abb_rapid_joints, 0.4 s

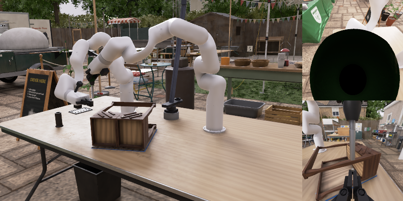R joints -59 28 42 127 59 80 -144, 479 -230 177, 0 99 -13, 100 0 0, 2. L joints 25 17 19 96 50 46 98, 480 -186 332, -7 -77 -63, -100 8 0, 29. Camera 1466 958 544, -77 -59 -23, -60 80 -3
T_ROB_R: MoveAbsJ [-59.0,28.0,42.4,127.3,58.9,79.9,-143.6], vmax, fine, tool0;
T_ROB_R: g_MoveTo 1.7;
T_ROB_L: MoveAbsJ [24.9,16.8,19.1,95.7,49.8,45.5,98.0], vmax, fine, tool0;
T_ROB_L: g_MoveTo 29.4;

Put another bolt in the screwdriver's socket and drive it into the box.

T_ROB_R: MoveAbsJ [-58.4,27.4,43.4,128.4,60.9,78.8,-144.2], vmax, fine, tool0;
T_ROB_R: g_MoveTo 0.0;
T_ROB_L: MoveAbsJ [24.9,16.8,19.1,95.7,49.8,45.6,97.9], vmax, fine, tool0;
T_ROB_L: g_MoveTo 0.0;
